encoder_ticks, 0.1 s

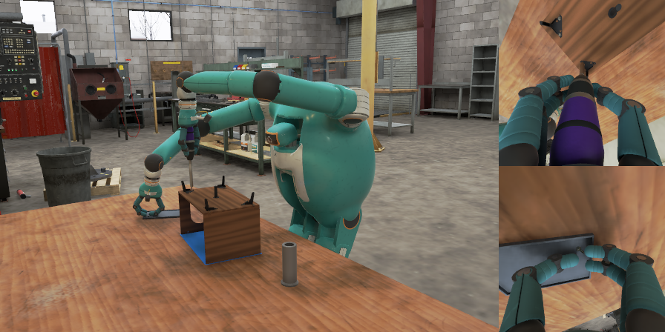R joints 66 52 -74 68 -114 73 -119, 550 -376 767, 9 -27 -96, 89 -41 20, 7, tips 0 -13 129, 12 12 130, -12 12 130. L joints 111 21 -78 65 -75 89 107, 483 -78 1062, 1 -4 -100, 77 64 -2, 20, tips 0 19 144, 12 -20 146, -12 -17 146. Torso joints 485. Base. Camera 1099 1338 1319, -51 -84 -20, -85 52 -3
2803,2640,1200,2823,747,2883,697,7,0,-13,129,12,12,130,-12,12,130,3314,2292,1159,2791,1195,3066,3268,20,0,19,144,12,-20,146,-12,-17,146,485,0,0,2048

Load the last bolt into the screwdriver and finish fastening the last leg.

2799,2634,1199,2815,744,2877,697,7,0,-13,129,12,12,130,-12,11,130,3314,2291,1159,2791,1195,3065,3268,6,0,-10,129,12,6,135,-12,4,137,485,0,0,2048
